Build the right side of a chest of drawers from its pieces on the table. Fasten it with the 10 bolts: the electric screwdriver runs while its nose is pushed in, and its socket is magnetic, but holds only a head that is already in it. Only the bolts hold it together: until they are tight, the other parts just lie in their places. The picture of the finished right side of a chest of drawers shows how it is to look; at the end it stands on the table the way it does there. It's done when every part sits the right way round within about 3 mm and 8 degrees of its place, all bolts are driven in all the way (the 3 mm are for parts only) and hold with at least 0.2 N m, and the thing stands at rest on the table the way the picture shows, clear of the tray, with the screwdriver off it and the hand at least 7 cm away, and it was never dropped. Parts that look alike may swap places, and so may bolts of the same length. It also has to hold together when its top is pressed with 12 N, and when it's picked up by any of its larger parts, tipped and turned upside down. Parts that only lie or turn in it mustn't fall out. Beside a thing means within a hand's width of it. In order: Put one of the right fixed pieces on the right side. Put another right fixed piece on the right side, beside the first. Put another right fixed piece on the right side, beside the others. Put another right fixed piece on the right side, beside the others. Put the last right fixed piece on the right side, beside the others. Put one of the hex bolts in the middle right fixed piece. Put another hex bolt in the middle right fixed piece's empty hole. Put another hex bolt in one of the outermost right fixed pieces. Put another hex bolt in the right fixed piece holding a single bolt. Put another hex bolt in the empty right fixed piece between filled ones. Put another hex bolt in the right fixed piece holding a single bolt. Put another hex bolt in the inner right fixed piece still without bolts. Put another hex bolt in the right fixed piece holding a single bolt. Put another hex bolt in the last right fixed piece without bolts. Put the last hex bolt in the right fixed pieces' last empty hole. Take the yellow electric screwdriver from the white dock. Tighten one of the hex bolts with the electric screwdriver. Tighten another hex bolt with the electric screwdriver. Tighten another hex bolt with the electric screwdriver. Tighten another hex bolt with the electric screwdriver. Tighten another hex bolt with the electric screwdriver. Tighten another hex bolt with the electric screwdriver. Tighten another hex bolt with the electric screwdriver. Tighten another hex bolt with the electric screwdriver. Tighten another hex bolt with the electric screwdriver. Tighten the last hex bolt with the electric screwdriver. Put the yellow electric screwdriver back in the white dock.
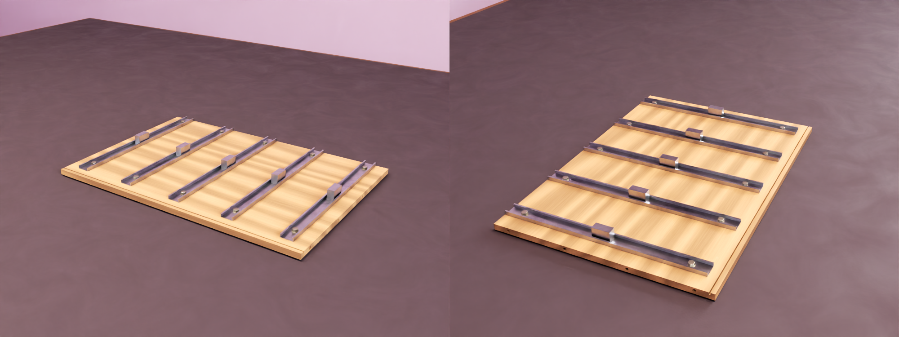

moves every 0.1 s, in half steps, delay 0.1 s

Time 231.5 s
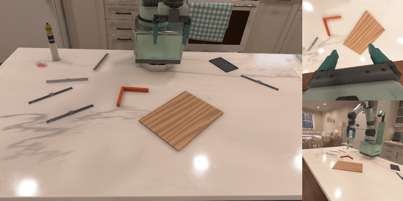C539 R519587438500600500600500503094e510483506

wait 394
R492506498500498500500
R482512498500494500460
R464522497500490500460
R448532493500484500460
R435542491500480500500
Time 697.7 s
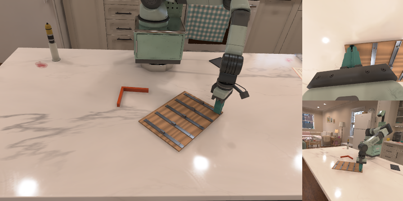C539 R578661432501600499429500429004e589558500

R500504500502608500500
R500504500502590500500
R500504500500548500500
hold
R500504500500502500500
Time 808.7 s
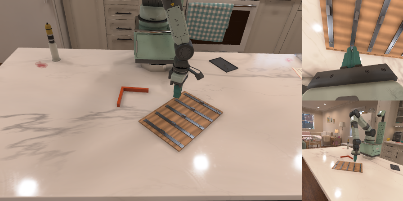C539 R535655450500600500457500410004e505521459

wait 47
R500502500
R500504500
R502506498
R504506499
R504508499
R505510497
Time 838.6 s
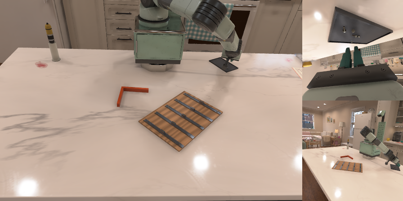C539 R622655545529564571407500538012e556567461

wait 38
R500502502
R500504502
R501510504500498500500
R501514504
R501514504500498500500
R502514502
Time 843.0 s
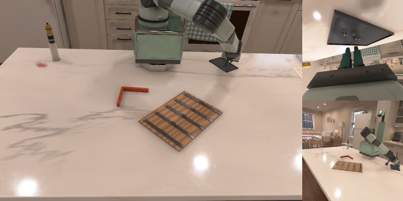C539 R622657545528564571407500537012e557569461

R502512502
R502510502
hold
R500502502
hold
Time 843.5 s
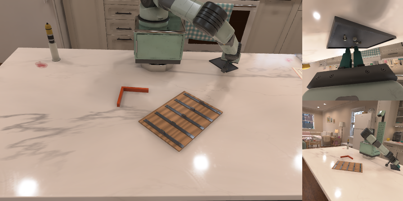C539 R622660546528564571407500537012e558572462

R500500500
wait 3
R500500500500500500496
hold
hold
R500500500500500500497
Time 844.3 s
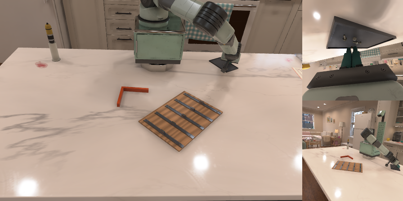C539 R622660546528564571407500537007e558572462

hold
hold
hold
R500500500500500500505
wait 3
R500500500500500500497
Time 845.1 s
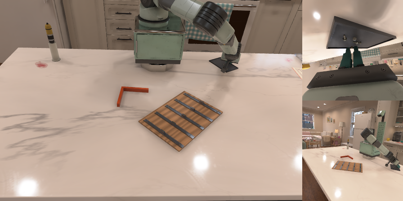C539 R622660546528564571407500537011e558572462

hold
hold
hold
R498500500
hold
hold
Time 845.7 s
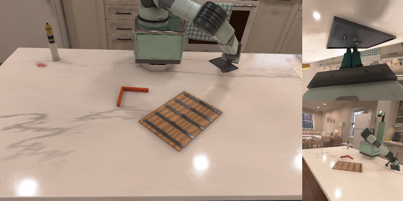C539 R622660546528564571407500537007e558572462

hold
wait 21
Re489516494
Re482528490
Re480530490
Re480532490
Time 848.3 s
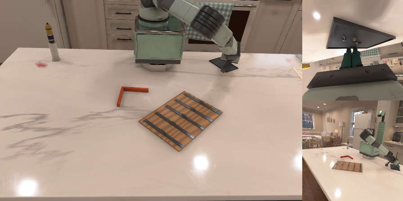C539 R622660546528564571407500537007e556575460

Re477536491
R500500502e475540491
Re473546492
R500496500498498498500e482528496
R500492498493498496500
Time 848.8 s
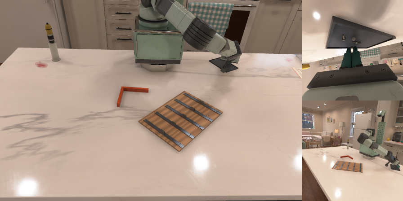C539 R622660546528564571407500537007e549585458

R497492504483494494500e531442508
R494492511473490490500
R491492512469488490500e575374544
R490496510469488492500e580370566
R487498512473488494500e567392571
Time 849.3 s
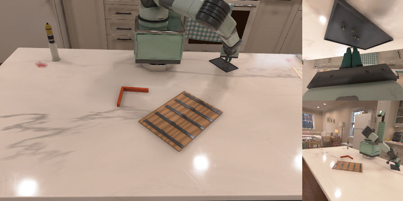C539 R620658548528576559405513528007e560567463

R489496512475488495500e540442545
R489498512469486494500
R484502517453480490500e533486537
R476504526441472490500
R474502527435466491500
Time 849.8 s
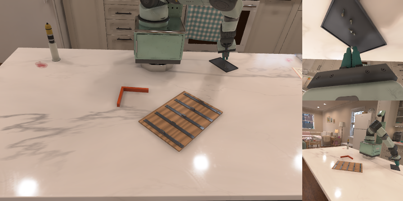C539 R616658552526590535403526506007e572552476

R474502527434464494500
R472504525434466501500
R473506523438468505500
R479508520445472507500
R485512515455478509500
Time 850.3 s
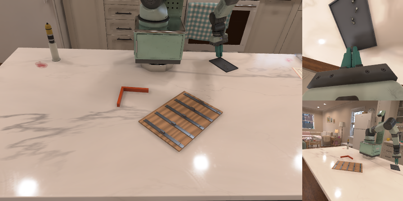C539 R610659560523596486409516461007e589542510

R490512510468484508500
R494512507478488506500
R496512501489494504500
R498508500496498501500
hold
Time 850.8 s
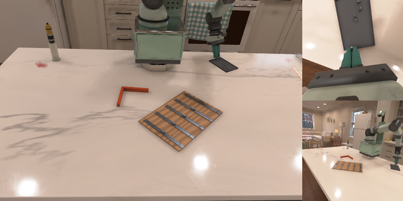C539 R608662561521592468414502449007e594544528

R500502500500500500506
hold
hold
hold
hold
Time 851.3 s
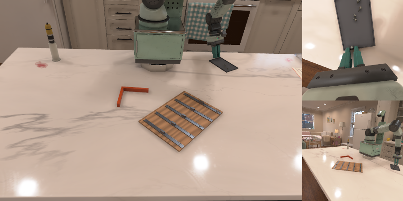C539 R608663561521592468414502449013e594545529

hold
hold
hold
hold
hold
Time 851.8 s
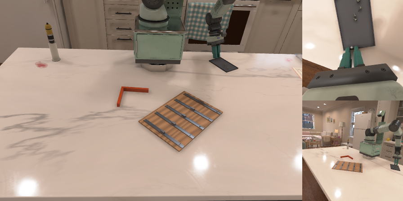C539 R608663561521592468414502449013e594545529

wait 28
R500498500502496500500
R500498500505488503500
R500498498511482508500
R503496496514478511500
R503496495514476513500
R503496495516472513500
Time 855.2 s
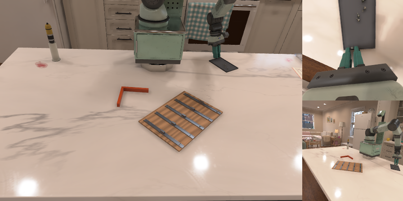C539 R608662561520595477421502439013e593543523

R503498496515470515500
R501498496513470517500e489498455
R503496496513472517500
R505498497513474517500
R505498497509476514500
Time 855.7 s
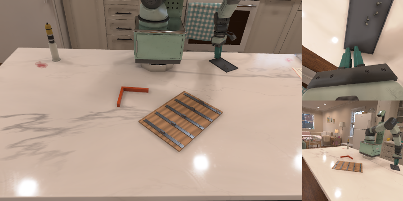C539 R608661560510599493440501420013e590541512

R503500496507480514500
R502500498506486509500
hold
hold
hold
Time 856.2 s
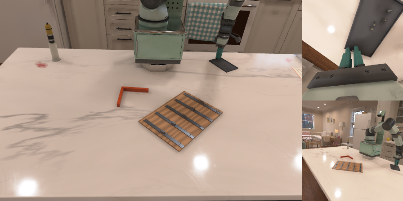C539 R609661559500600501453501412013e588543506

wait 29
R500502498
hold
hold
hold
hold
hold
hold
hold
hold
hold
R498498500
hold
hold
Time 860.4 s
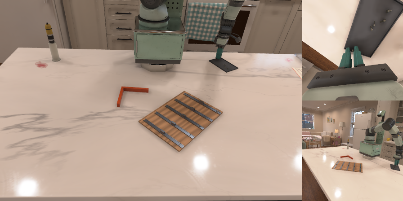C539 R609661559500600501452501412013e588543506

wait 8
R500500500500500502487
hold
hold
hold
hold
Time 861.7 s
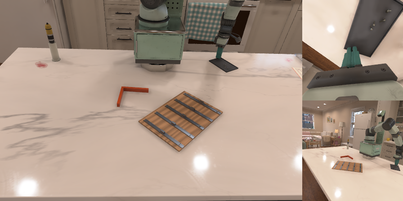C539 R609661559500600501452500412004e588543506

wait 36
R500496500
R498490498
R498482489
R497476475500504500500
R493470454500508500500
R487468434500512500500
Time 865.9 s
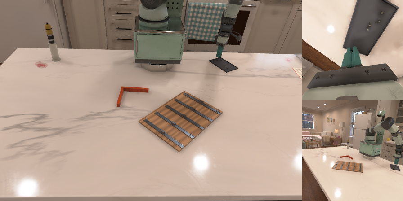C539 R609657556500600501451500413005e586540504

R486470418500514500500
R485476407500514500500
R482484400500516500500e446474436
R480490400500516500500
R479492396498514500500
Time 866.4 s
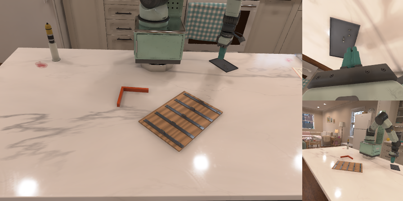C539 R604650534500600501441501420004e574530489

R482494390498512502500
R482494390500512502500e436494442
R477494393500512500500
R473494394500512500500
R471494394500510500500
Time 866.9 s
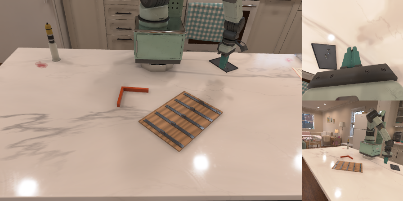C539 R598648505500600500431500428004e557527474

R469498395500508500500
R465502401498508500500
R463504401498508500500
R463506404500508500500e436514464
R462506406500506500500
